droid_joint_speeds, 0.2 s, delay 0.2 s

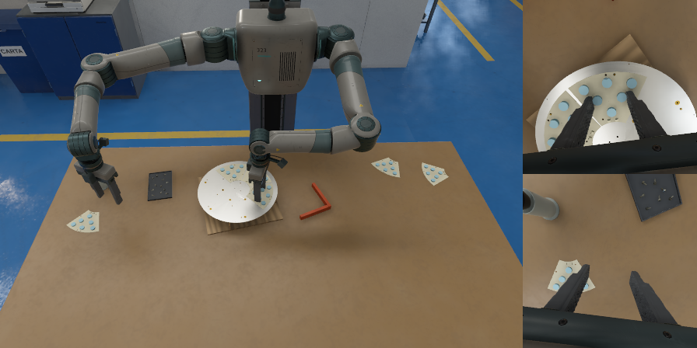R joints 86 74 -94 84 89 -82 34, 557 -618 118, 0 0 -100, 40 92 -1, 70. L joints 77 8 -92 100 76 -88 -14, 507 -77 66, 0 -1 -100, 96 -30 0, 57. Torso joints 685. Base. Camera 1363 -89 1109, -67 1 -74, 2 100 0

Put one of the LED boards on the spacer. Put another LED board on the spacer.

[0.00, 0.00, 0.00, 0.00, 0.00, 0.00, 0.00, 0.45, -0.01, 0.03, 0.01, 0.02, -0.01, 0.02, -0.01, 0.44, -0.001, 0.000, 0.000, 0.00]
